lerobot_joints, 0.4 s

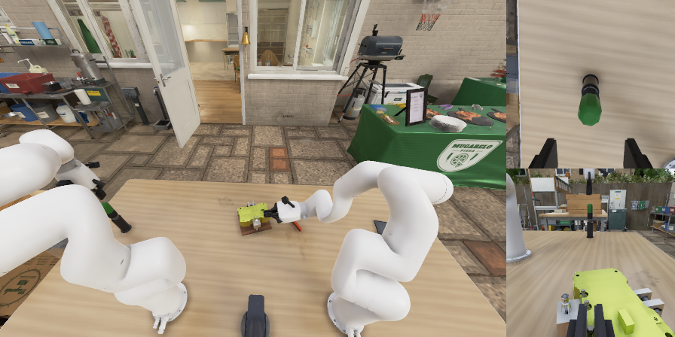R joints -19 29 27 138 85 71 -163, 406 -49 100, -8 99 -12, 100 8 0, 6. L joints -22 -6 -28 114 -3 71 -42, 339 683 281, 0 1 -100, 12 -99 -1, 60. Camera -76 4 816, 75 4 -66, 5 -100 0
{"right_j1.pos": -18.9, "right_j2.pos": 28.5, "right_j3.pos": 26.5, "right_j4.pos": 137.8, "right_j5.pos": 85.0, "right_j6.pos": 71.1, "right_j7.pos": -163.0, "right_grip.pos": 7, "left_j1.pos": -22.4, "left_j2.pos": -6.0, "left_j3.pos": -27.6, "left_j4.pos": 114.0, "left_j5.pos": -3.2, "left_j6.pos": 71.1, "left_j7.pos": -42.1, "left_grip.pos": 67}

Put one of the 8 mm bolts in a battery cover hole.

{"right_j1.pos": -18.9, "right_j2.pos": 28.5, "right_j3.pos": 26.5, "right_j4.pos": 137.8, "right_j5.pos": 85.0, "right_j6.pos": 71.1, "right_j7.pos": -163.0, "right_grip.pos": 24, "left_j1.pos": -22.4, "left_j2.pos": -6.0, "left_j3.pos": -27.7, "left_j4.pos": 114.0, "left_j5.pos": -3.2, "left_j6.pos": 71.1, "left_j7.pos": -42.1, "left_grip.pos": 67}
